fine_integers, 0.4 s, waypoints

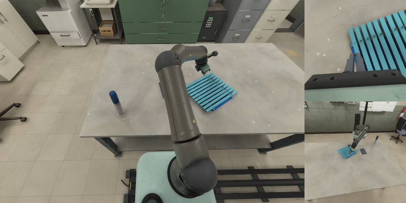R 680 -246 77, 22 -46 -86, -94 -32 -7, 6. Base. Camera 5 149 674, 57 -1 -82, -2 -100 0
67979,-24636,7744,22702,-16575,6715,597,0,0,0

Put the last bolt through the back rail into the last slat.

69886,-28638,4853,21574,-14710,8346,0,1,-1,0
